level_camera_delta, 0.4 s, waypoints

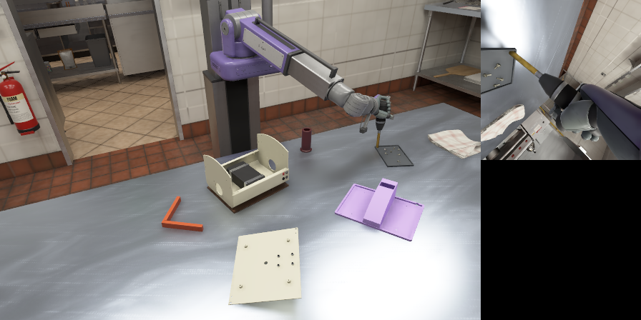R 567 562 1166, 98 19 -6, 0 28 96, 0, tips 36 64 103, 19 31 76, 6 29 74, -8 26 68, -19 29 64. Base. Camera 711, -3 53 84, 100 6 0

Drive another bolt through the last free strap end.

R504500494503501502500t497511493i501499476m499500498r500502486l504501497 B500500500
